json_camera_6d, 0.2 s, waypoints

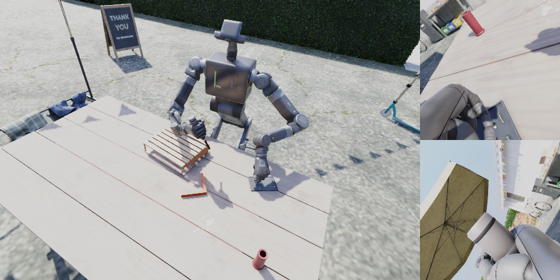R -10 -89 1060, 89 -39 -25, 1 56 -83, 0, tips 35 64 103, 19 35 72, 5 33 72, -9 29 68, -21 28 67. L 247 220 1186, -8 78 62, -5 -62 78, 0, tips 18 -41 106, 19 -53 107, 6 -45 62, -10 -43 56, -22 -42 51. Base. Camera 948, 5 -76 -65
{"right": {"position": [-0.010, -0.089, 1.060], "rotation": [-0.457, -0.737, -0.498, 0.010, 0.555, -0.832], "gripper": 0.000, "thumb": [0.035, 0.064, 0.103], "index": [0.019, 0.035, 0.072], "middle": [0.005, 0.033, 0.072], "ring": [-0.009, 0.029, 0.068], "little": [-0.021, 0.028, 0.067]}, "left": {"position": [0.247, 0.220, 1.186], "rotation": [-0.995, -0.034, -0.089, -0.049, -0.620, 0.783], "gripper": 0.000, "thumb": [0.018, -0.041, 0.106], "index": [0.019, -0.053, 0.107], "middle": [0.006, -0.045, 0.062], "ring": [-0.010, -0.043, 0.056], "little": [-0.022, -0.042, 0.051]}, "base": [0.000, 0.000, 0.000]}

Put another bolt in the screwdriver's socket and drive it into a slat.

{"right": {"position": [-0.010, -0.090, 1.060], "rotation": [-0.453, -0.739, -0.498, 0.011, 0.554, -0.833], "gripper": 0.000, "thumb": [0.034, 0.066, 0.102], "index": [0.021, 0.046, 0.056], "middle": [0.005, 0.043, 0.058], "ring": [-0.010, 0.043, 0.051], "little": [-0.022, 0.039, 0.047]}, "left": {"position": [0.249, 0.230, 1.194], "rotation": [-0.997, -0.004, -0.079, -0.060, -0.609, 0.791], "gripper": 0.000, "thumb": [0.021, -0.055, 0.097], "index": [0.022, -0.040, 0.097], "middle": [0.006, -0.045, 0.062], "ring": [-0.010, -0.044, 0.056], "little": [-0.021, -0.041, 0.051]}, "base": [0.000, 0.000, 0.000]}
